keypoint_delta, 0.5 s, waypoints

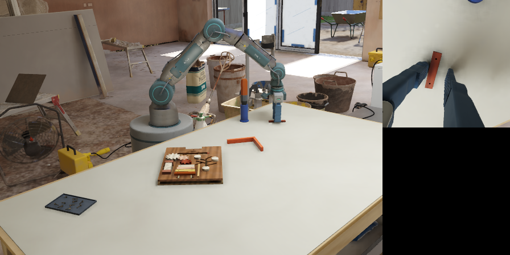R 410 695 2050, 0 99 11, 4 -11 99, 40. Base. Camera 713, -2 34 94, 100 5 0

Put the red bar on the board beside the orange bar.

R500493500 B500500500
